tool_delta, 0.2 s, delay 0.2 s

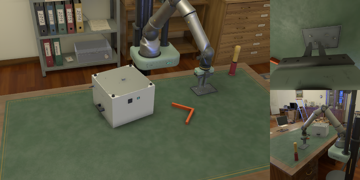R 435 1019 1537, 0 100 1, 94 0 35, 21. Base. Camera 1065, 1 57 82, 100 -2 0

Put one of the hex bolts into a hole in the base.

R500501517500500511491
